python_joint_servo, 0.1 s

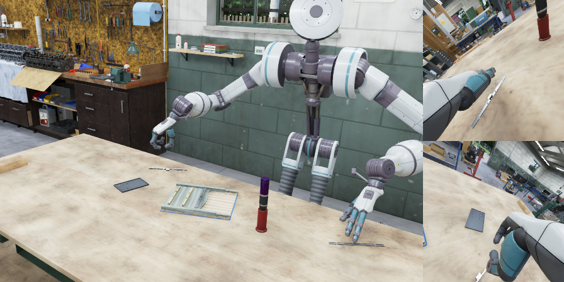R joints -8 53 22 118 30 -74 47, 498 -602 904, 0 0 -100, 82 -58 0, 7, tips 24 38 133, 26 78 135, 8 54 92. L joints -6 59 -3 121 30 -52 36, 491 420 801, 0 1 -100, -100 1 0, 35, tips 72 -128 92, 38 -177 120, 6 -189 126. Torso joints 527. Base. Camera 1919 647 1608, -79 -52 -33, -56 83 3
right.servo_j([-0.134, 0.917, 0.382, 2.062, 0.527, -1.291, 0.820])
right.gripper.move(0.007)
right.move_thumb(0.024, 0.038, 0.133)
right.move_index(0.026, 0.078, 0.135)
right.move_middle(0.008, 0.054, 0.092)
left.servo_j([-0.106, 1.028, -0.056, 2.113, 0.521, -0.909, 0.625])
left.gripper.move(0.035)
left.move_thumb(0.072, -0.128, 0.092)
left.move_index(0.038, -0.177, 0.120)
left.move_middle(0.006, -0.189, 0.126)
torso.move(0.527)
base.move(0.000, 0.000, 0.000)

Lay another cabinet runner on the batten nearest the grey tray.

right.servo_j([-0.136, 0.916, 0.384, 2.062, 0.528, -1.289, 0.819])
left.servo_j([0.047, 1.072, -0.148, 2.033, 0.655, -0.882, 0.512])
left.gripper.move(0.034)
